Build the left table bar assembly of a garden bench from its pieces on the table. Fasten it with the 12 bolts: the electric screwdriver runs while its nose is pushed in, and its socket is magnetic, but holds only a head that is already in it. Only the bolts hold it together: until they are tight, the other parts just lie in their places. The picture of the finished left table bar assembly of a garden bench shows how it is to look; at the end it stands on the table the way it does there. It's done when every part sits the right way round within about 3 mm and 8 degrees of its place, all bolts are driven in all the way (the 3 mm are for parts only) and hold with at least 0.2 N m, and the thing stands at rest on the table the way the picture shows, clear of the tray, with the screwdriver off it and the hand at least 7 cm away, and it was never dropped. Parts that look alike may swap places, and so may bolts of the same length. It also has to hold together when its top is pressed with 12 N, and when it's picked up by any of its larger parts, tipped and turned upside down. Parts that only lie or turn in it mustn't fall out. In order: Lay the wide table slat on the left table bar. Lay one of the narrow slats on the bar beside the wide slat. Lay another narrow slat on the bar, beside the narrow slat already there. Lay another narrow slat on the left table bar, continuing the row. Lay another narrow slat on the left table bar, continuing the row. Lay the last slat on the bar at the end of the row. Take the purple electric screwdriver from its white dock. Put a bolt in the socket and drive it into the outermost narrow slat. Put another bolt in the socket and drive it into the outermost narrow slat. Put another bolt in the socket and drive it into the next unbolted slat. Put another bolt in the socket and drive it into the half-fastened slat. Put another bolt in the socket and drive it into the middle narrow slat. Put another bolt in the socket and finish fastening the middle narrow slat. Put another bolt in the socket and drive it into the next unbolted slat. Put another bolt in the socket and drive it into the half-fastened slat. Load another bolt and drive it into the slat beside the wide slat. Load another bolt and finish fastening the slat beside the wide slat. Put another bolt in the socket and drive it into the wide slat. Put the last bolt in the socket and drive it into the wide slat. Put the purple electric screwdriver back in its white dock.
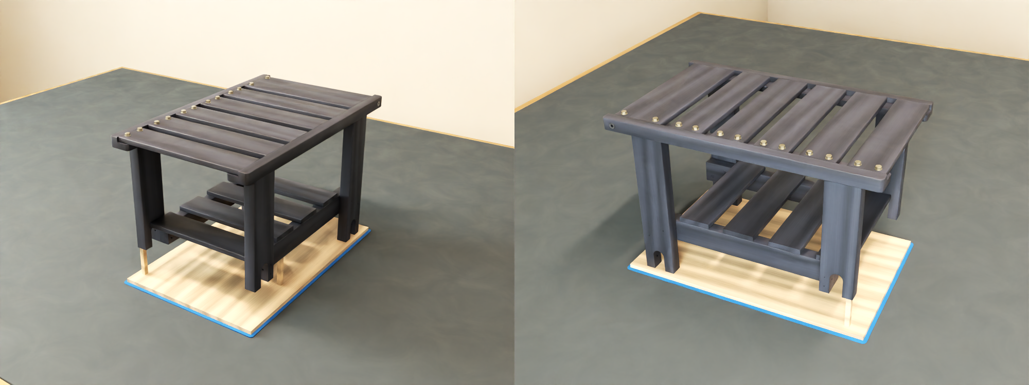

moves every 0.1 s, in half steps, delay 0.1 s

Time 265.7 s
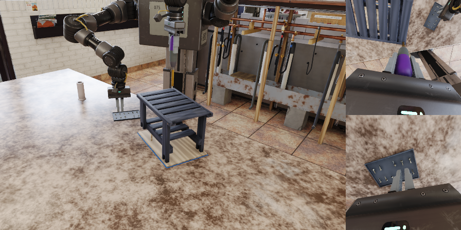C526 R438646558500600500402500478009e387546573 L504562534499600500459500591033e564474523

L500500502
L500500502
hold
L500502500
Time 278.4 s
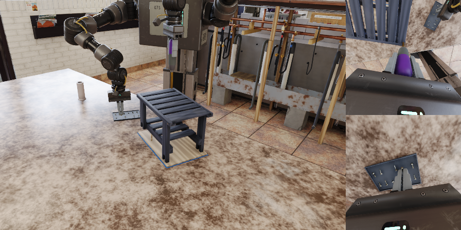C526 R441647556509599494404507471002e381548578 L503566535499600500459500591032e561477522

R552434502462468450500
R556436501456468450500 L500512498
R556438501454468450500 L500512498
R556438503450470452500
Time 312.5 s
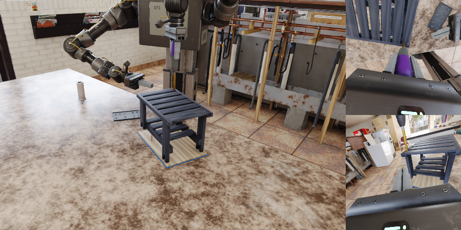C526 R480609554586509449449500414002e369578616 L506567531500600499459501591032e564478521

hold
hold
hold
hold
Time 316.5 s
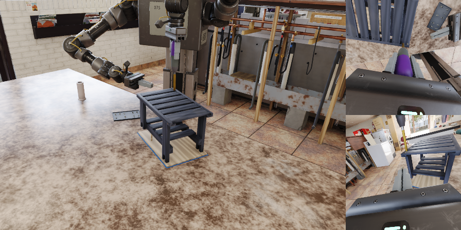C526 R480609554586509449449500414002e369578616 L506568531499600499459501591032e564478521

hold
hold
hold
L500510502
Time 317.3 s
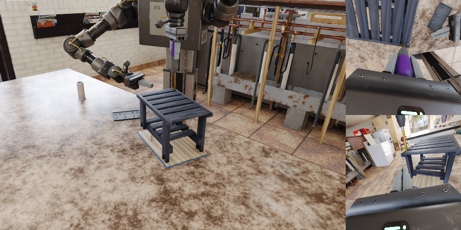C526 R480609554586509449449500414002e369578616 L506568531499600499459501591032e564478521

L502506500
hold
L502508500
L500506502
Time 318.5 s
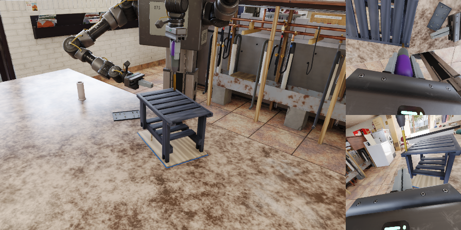C526 R480609554586509449449500414002e369578616 L506568531499600499459501591032e564478521

hold
hold
hold
hold
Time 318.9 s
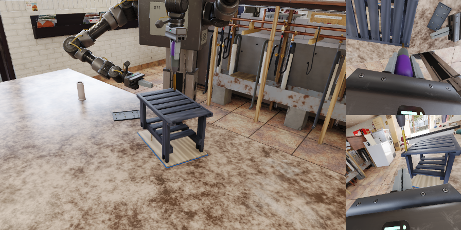C526 R480609554586509449449500414002e369578616 L506568531499600499459500591032e564478521

hold
hold
hold
hold
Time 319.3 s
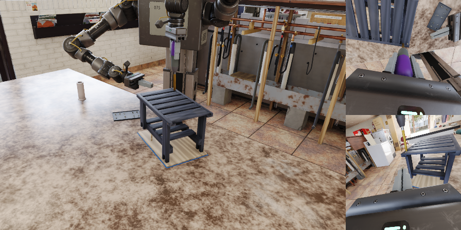C526 R480609554586509449449500414002e369578616 L506568531499600499459500591032e564478521

hold
hold
hold
hold
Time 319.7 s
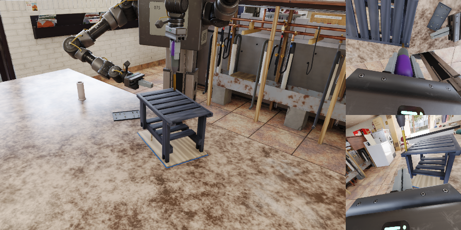C526 R480609554586509449449500414002e369578616 L506568531499600499459500591032e564478521

hold
hold
hold
hold
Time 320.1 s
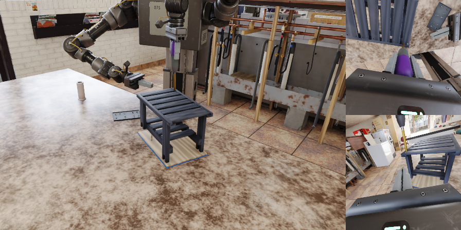C526 R480609554586509449449500414002e369578616 L506568531499600499459500591032e564478521

hold
hold
hold
hold
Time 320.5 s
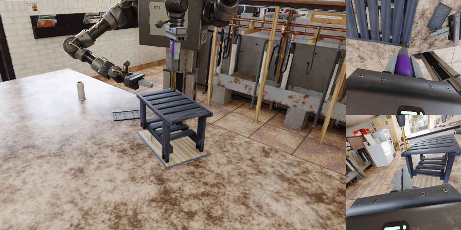C526 R480609554586509449449500414002e369578616 L506568531499600499459500591032e564478521

hold
hold
hold
hold
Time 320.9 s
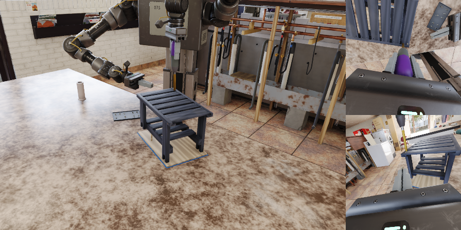C526 R480609554586509449449500414002e369578616 L506568531499600499459500591032e564478521

hold
hold
hold
hold
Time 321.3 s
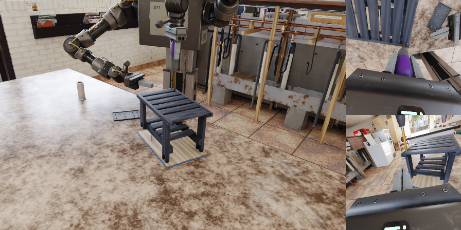C526 R480609554586509449449500414002e369578616 L506568531499600499459500591032e564478521

hold
hold
hold
hold
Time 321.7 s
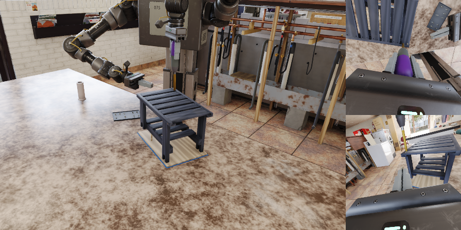C526 R480609554586509449449500414002e369578616 L506568531499600499459500591032e564478521

hold
hold
hold
hold
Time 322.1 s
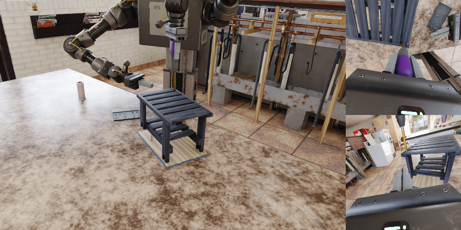C526 R480609554586509449449500414002e369578616 L506568531499600499459500591032e564478521

hold
hold
hold
hold
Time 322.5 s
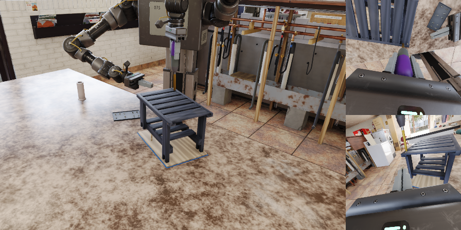C526 R480609554586509449449500414002e369578616 L506568531499600499459500591032e564478521

hold
hold
hold
hold
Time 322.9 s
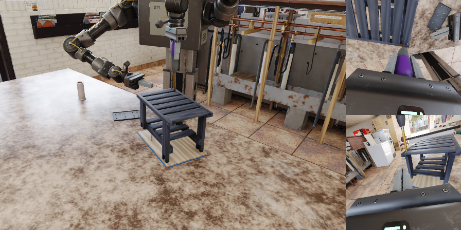C526 R480609554586509449449500414002e369578616 L506568531499600499459500591032e564478521

hold
hold
hold
hold
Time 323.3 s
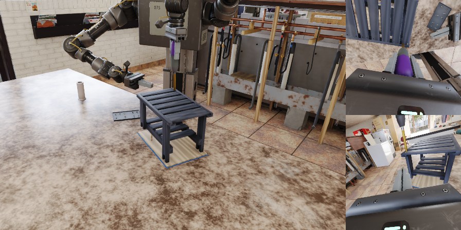C526 R480609554586509449449500414002e369578616 L506568531499600499459500591032e564478521

hold
hold
hold
hold
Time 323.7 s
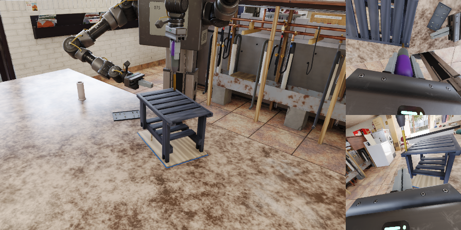C526 R480609554586509449449500414002e369578616 L506568531499600499459500591032e564478521

hold
hold
hold
hold
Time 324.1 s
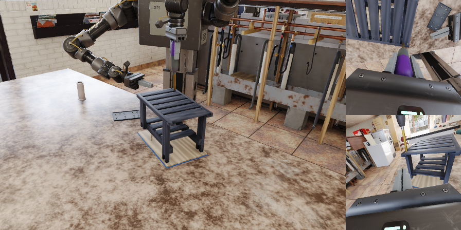C526 R480609554586509449449500414002e369578616 L506568531499600499459501591032e564478521

hold
hold
hold
hold
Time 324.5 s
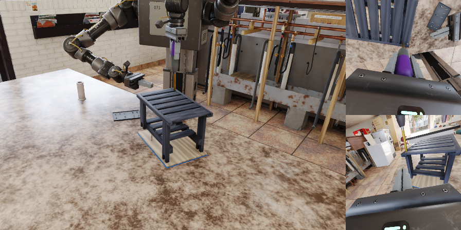C526 R480609554586509449449500414002e369578616 L506568531499600499459501591032e564478521

hold
hold
hold
hold
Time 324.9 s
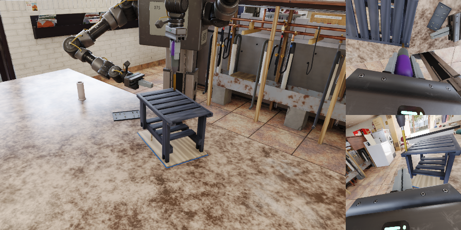C526 R480609554586509449449500414002e369578616 L506568531499600499459500591032e564478521

hold
hold
hold
hold
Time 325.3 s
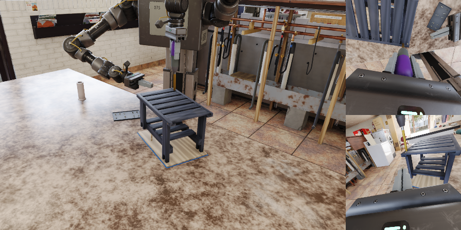C526 R480609554586509449449500414002e369578616 L506568531499600499459500591032e564478521

hold
hold
hold
L500504502
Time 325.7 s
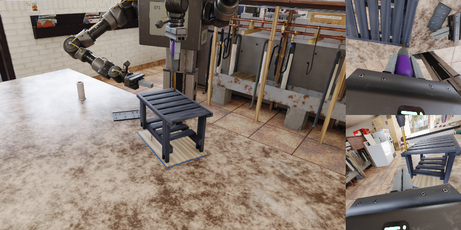C526 R480609554586509449449500414002e369578616 L506568531499600499459500591032e564478521

L500498500
L500488500
L500478500
L498470502
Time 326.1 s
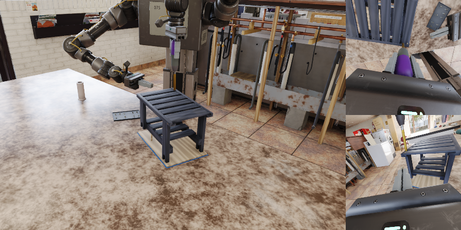C526 R480609553586509449449500414002e369578616 L506566531499600500459500591032e565477521

L492466504
L474466506
L440468509e446476517
R498500500 L410474513
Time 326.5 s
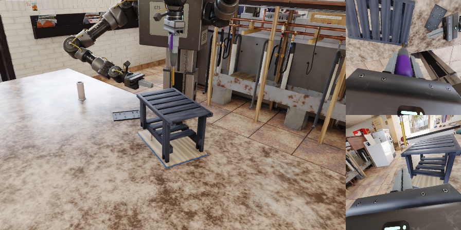C526 R480609554586509449449500414002e369578616 L501559532499600500459499591032e561473524

L392482517
L388490519
L394496519
L408496517
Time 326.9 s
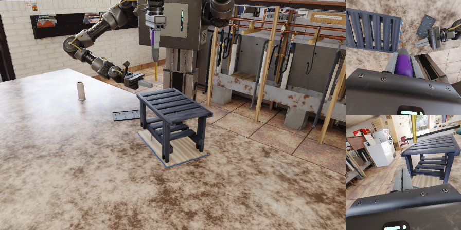C526 R480609553586509449449500414002e369578616 L479557535500600500459500591032e541472529

L432496513
L458498510
L484502506
L498502502e496496504
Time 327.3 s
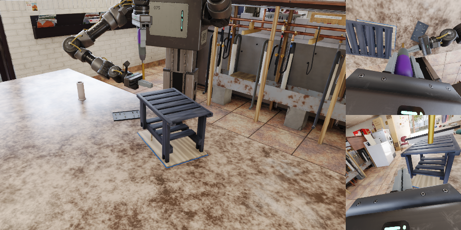C526 R480609554586509449449500414002e369578616 L469557538499600500459500591032e531473532

L502502500
hold
hold
hold
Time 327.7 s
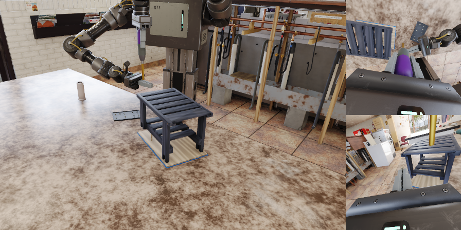C526 R480609553586509449449500414002e369578616 L469558538499600500459500591032e531473532

L500500500
hold
hold
hold
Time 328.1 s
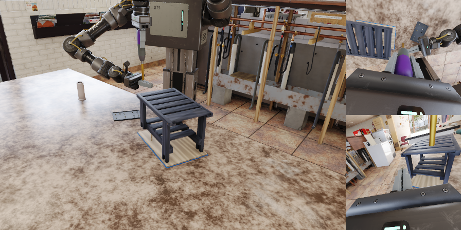C526 R480609553586509449449500414002e369578616 L469558538499600500459500591032e531473532

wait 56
L502498502
L506502516
L510506534
L515516562
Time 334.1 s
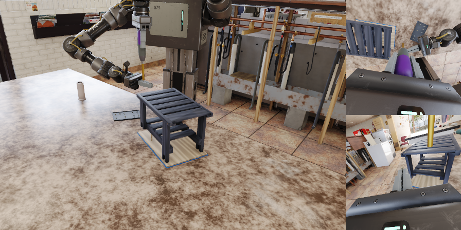C526 R480609553586509449449500414002e369578616 L470559539499600500459500591032e531473532

L517524580
L517528572
L512526544
L506520518
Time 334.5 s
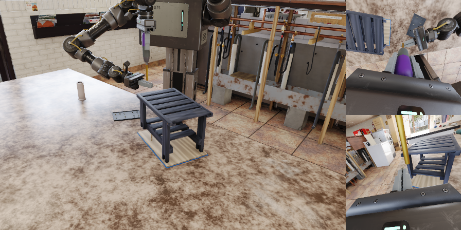C526 R480608554586509449449500414002e369578616 L473563553499600500459500591032e530474531

L504516506
L502510500
L502508502
L502506502
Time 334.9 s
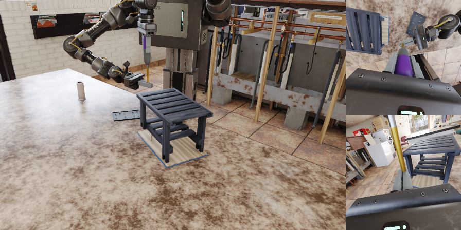C526 R480609553586509449449500414002e369578616 L474567554499600500459500591032e528477530

L502506502
L500504500
L500504500
L500504500
